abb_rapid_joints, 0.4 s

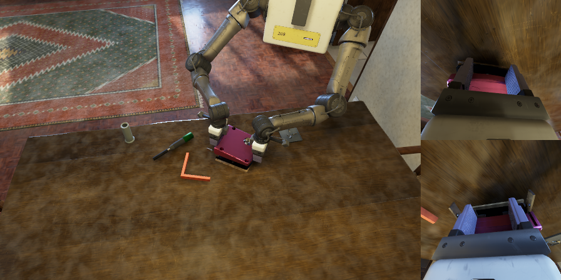R joints 45 32 -57 87 -128 93 138, 541 -211 67, 0 -2 -100, -100 9 0, 64. L joints 49 3 -58 67 39 -97 -45, 559 1 68, 1 7 -100, 100 -8 0, 64. Torso joints 615. Base. Camera 1345 86 1095, -59 -24 -77, -37 93 -1
T_ROB_R: MoveAbsJ [44.9,32.1,-57.3,86.6,-127.7,92.7,137.7], vmax, fine, tool0;
T_ROB_R: g_MoveTo 63.8;
T_ROB_L: MoveAbsJ [48.9,2.9,-58.5,66.9,38.7,-97.5,-44.7], vmax, fine, tool0;
T_ROB_L: g_MoveTo 64.4;
Set_torso [614.5];
Set_base [0.0,0.0,0.0];

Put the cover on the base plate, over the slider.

T_ROB_R: MoveAbsJ [44.6,31.0,-57.6,85.9,-128.2,91.8,138.0], vmax, fine, tool0;
T_ROB_R: g_MoveTo 63.7;
T_ROB_L: MoveAbsJ [48.6,1.9,-58.3,65.9,39.3,-95.9,-45.2], vmax, fine, tool0;
T_ROB_L: g_MoveTo 64.0;
